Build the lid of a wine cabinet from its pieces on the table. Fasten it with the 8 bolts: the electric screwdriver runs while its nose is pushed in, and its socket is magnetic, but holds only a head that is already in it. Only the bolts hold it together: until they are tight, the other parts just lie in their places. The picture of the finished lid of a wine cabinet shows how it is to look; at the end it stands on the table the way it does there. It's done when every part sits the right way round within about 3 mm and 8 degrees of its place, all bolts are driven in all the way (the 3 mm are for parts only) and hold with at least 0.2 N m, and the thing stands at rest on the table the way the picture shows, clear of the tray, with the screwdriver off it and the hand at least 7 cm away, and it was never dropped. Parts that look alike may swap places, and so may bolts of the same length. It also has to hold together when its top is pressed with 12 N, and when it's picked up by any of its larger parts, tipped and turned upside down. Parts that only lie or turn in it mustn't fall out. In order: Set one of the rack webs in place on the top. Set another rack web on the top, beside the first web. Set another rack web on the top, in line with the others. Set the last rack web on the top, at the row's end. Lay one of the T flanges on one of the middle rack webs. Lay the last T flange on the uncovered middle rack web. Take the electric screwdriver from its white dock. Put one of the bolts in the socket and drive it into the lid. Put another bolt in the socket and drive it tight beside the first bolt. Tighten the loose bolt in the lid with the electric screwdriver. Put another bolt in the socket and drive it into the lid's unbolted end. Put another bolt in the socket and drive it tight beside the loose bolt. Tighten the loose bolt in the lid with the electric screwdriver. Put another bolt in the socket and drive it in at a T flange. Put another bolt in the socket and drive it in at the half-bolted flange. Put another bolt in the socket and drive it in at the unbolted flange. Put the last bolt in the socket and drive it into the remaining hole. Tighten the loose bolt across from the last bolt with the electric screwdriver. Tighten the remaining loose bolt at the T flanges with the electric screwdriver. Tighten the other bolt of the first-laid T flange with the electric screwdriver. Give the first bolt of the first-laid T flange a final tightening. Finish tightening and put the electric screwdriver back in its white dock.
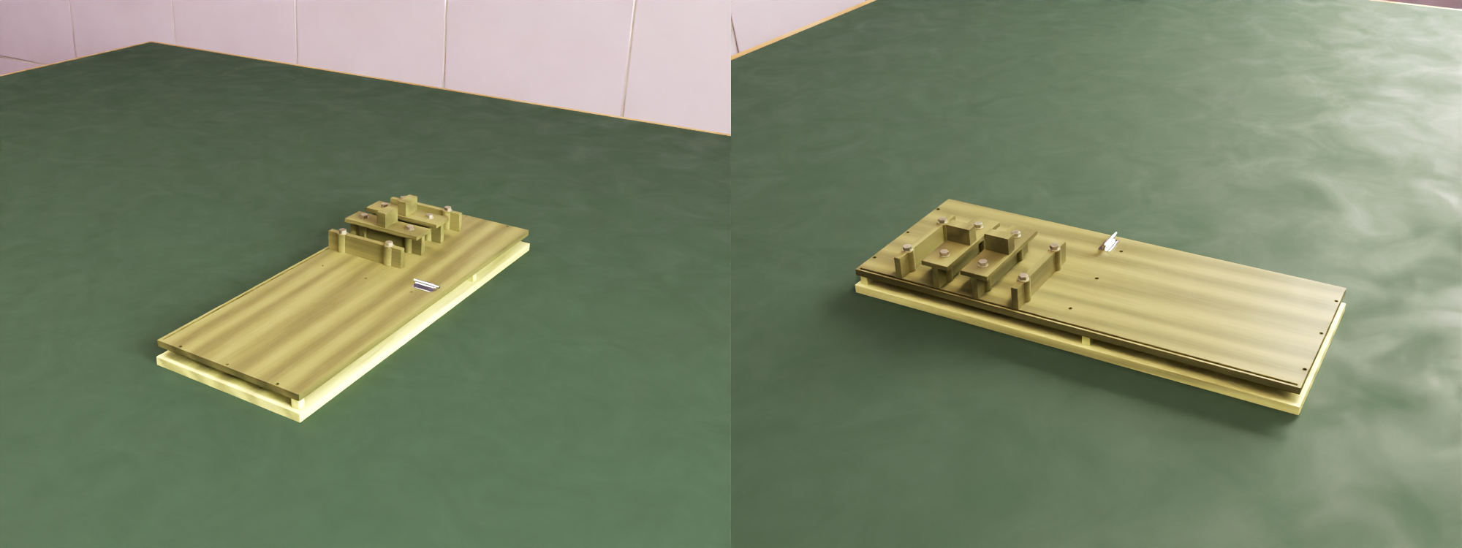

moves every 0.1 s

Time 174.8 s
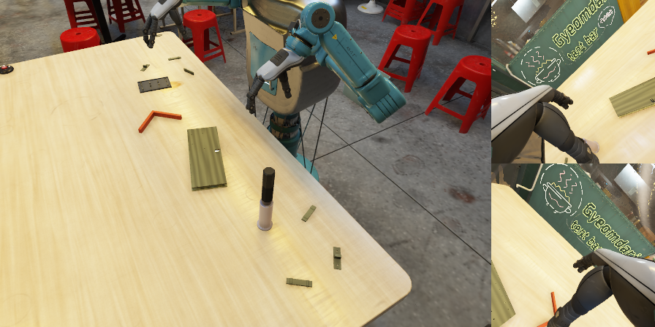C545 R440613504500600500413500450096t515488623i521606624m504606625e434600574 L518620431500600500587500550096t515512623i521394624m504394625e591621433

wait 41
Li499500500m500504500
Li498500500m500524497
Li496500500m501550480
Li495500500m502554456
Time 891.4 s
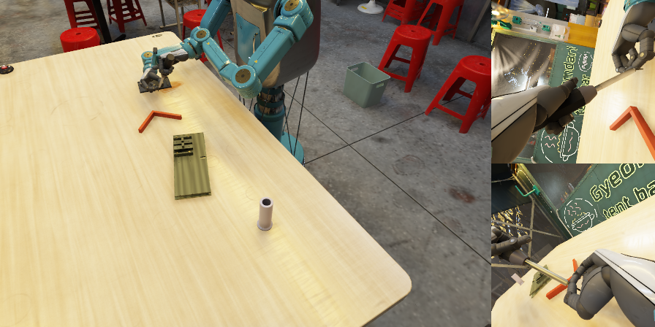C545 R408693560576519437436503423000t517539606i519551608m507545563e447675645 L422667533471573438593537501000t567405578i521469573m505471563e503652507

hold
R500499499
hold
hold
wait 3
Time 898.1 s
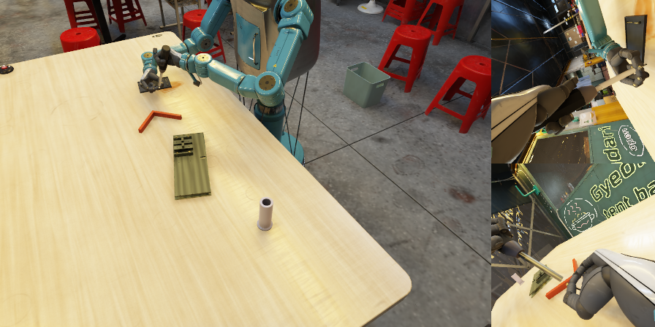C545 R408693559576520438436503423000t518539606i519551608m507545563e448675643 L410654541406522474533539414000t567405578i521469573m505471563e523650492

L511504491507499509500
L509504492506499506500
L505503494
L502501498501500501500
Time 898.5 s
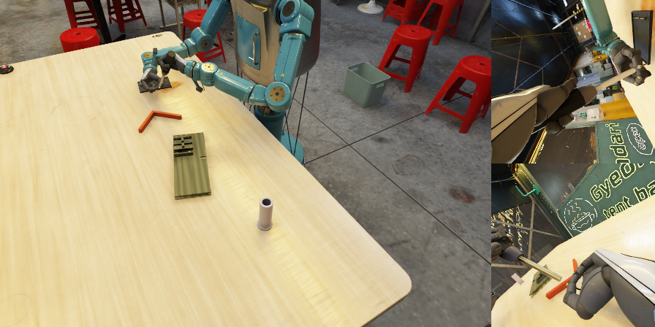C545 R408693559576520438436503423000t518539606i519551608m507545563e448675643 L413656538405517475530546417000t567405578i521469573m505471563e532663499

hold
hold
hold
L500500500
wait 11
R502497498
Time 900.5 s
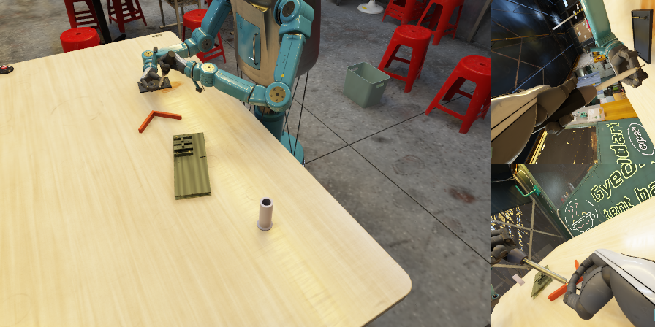C545 R409691558576520438436503423000t518539606i519551608m507545563e449675643 L413656538405516475530546417000t567405578i521469573m505471563e532663500

R501495499
R501495499t500504498
R502496499
Ri501496497
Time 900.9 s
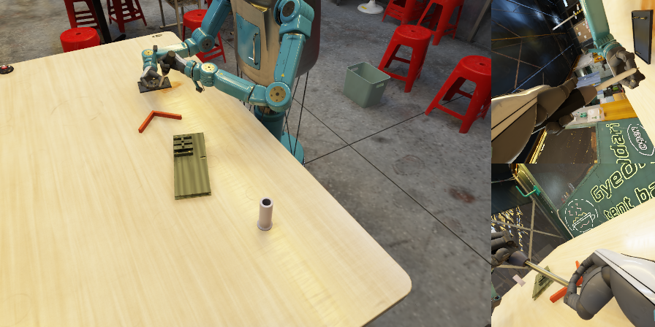C545 R409690558576520438436503423000t517539606i519551608m507545563e449675643 L413656538405517475530546417000t567405578i521469573m505471563e532663499

hold
R501498499
hold
R501498498
R501498498
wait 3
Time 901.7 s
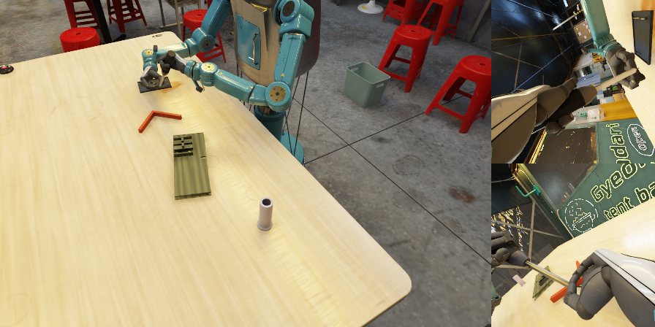C545 R409689558576520438436503423000t517539606i519551608m507545563e449675643 L413655538405517475530546417000t567405578i521469573m505471563e532662499

R501498499
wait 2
R501497499 L500501501500498500500
L500500502500497500500
R501498499 L499499503500497499500e495496497
L497498504499496497500
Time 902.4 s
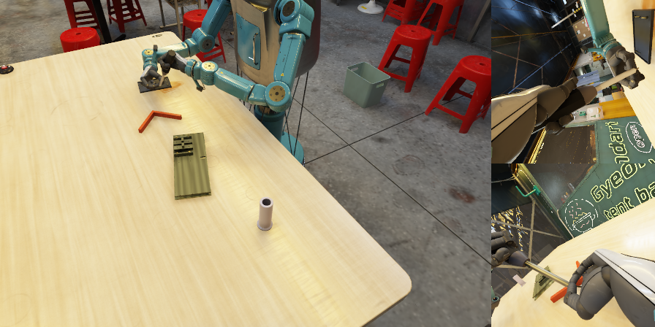C545 R409689558576520438436503423000t517539606i519551608m507545563e449675644 L413655538405518473532546417000t567405578i521469573m505471562e531661498

L495497505497496495500
L493496507496496493500
L492496508495497492500
R501499499 L491496508495497491500
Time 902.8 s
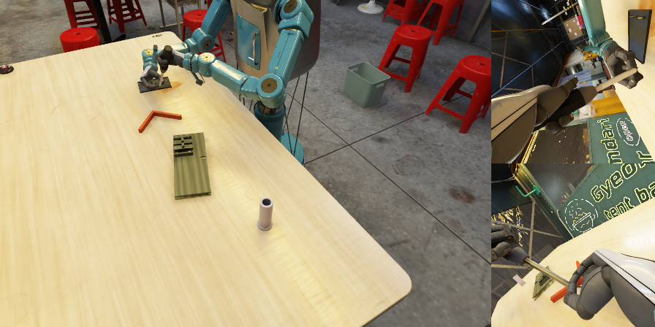C545 R409689558576519437436503423000t517539606i519551608m507545563e449676644 L411654540409525468540538417000t567405578i521469573m505471562e523651493

L491497507495496491500
L491497507496496491500
L491497507496497491500
R500499499 L491497507495497491500
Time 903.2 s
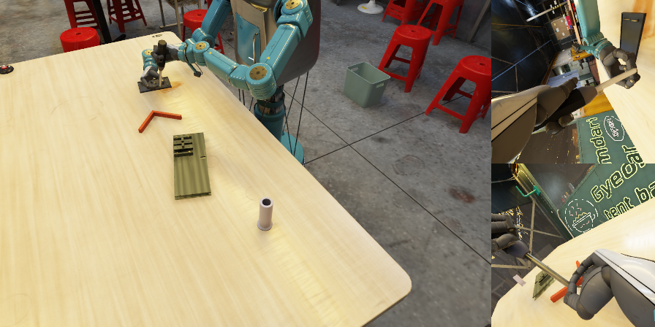C545 R410689558576519438436503423000t517539606i519551608m507545563e449676644 L408653543414534462548527416000t567405578i521469573m505471562e514641491

L494499504497494493500
L498501500501490495500e487496507
L502502497503487496500
L504502496503485497500
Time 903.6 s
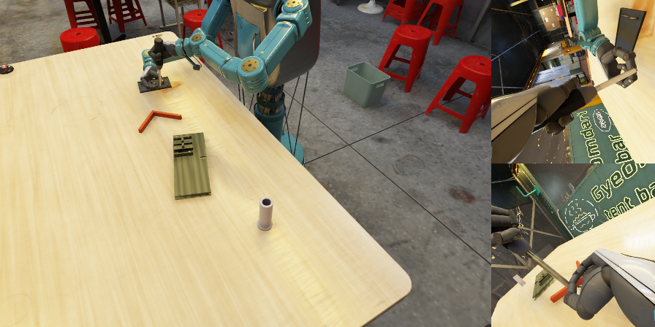C545 R409689558576519438436503423000t517539606i519551608m507545563e449675643 L407653542422540452559522423000t567405578i521469573m505471562e508637494

L504503497503483497500
L504503497504483496500
R500499500 L504502497504483496500
R500500500 L505502497503483497500
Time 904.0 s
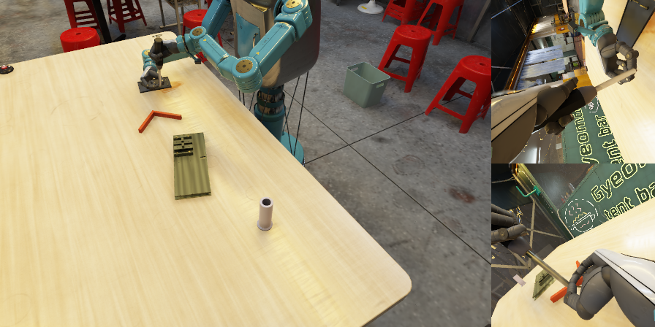C545 R409689558576519438436503423000t517539606i519551608m507545563e449675643 L409654540437547438577522439000t567405578i521469573m505471562e503641499

L505502498503483497500
L505502498503483496500e484503517
L506502498503483496500
R500499500 L506501499503483496500
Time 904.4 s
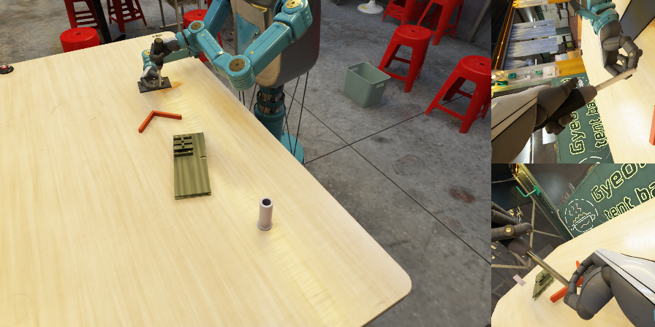C545 R409690558576519438436503423000t517539606i519551608m507545563e449675643 L412655539456553427589520460000t567405578i521469573m505471562e497642505

R500498500 L506501499504483496500
L505501499504483496500
L505502499503483496500
L506502500503483496500
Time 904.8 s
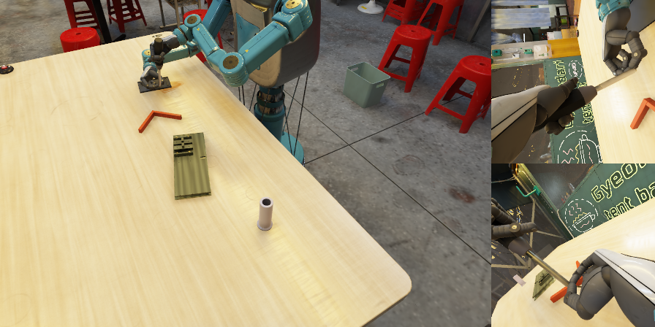C545 R409689558576519438436503423000t517539606i519551608m507545563e449675643 L415655538477558422597517483000t567405578i521469573m505471562e491644513

L505501500502487497500
hold
hold
hold
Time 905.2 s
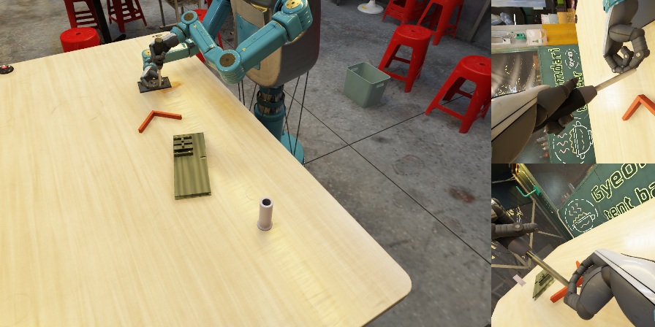C545 R409689558576519438436503423000t517539606i519551608m507545563e449675643 L416656538487560421599514495000t567405578i521469573m505471562e489644517

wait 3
L501499500
L501498500
L501496500
L500495500
L500494500
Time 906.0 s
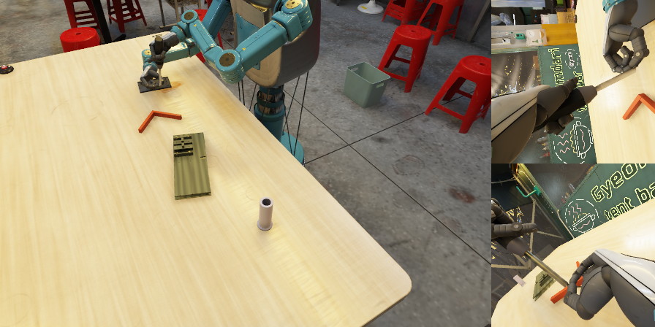C545 R409689557576519438436503423000t517539606i519551608m507545563e449675643 L417655538487560421599514494000t567405578i521469573m505471562e489643517

L501495499
hold
hold
hold
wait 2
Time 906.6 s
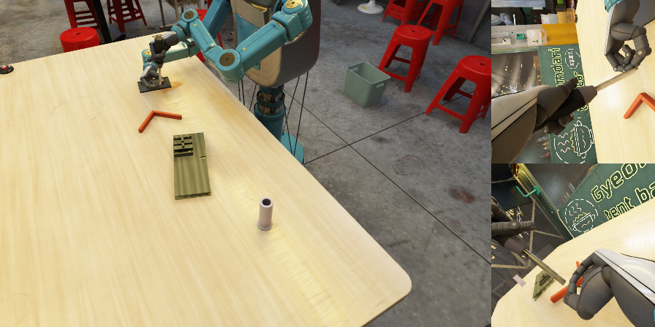C545 R409689558576519438436503423000t517539606i519551608m507545563e449675643 L417654537487560421599514494000t567405578i521469573m505471562e489643517

Rt501504498
hold
hold
hold
hold
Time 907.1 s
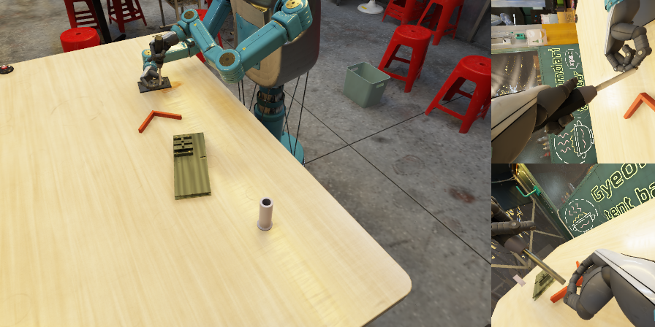C545 R409689558576519438436503423000t518539606i519551608m507545563e449675643 L417654537487560421599514494000t567405578i521469573m505471562e489643517

L503500498503500503500
L507500494506499506500
L511503490508499508500
L512506489508500509500e519509482
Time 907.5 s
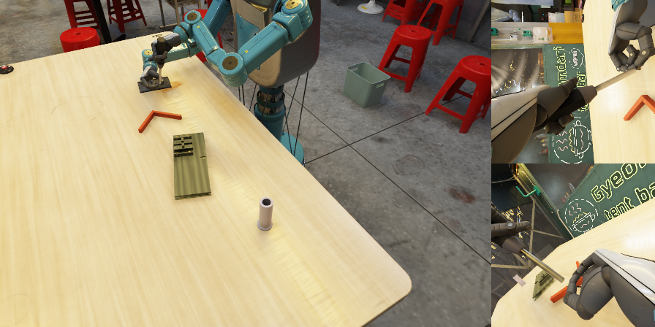C545 R409689558576519438436503423000t518539606i519551608m507545563e449675643 L419654535483564425598522496000t567405578i521469573m505471562e492646514

L512507490508500510500
L512508491509500510500
L511508492508500508500
L509506492506499507500
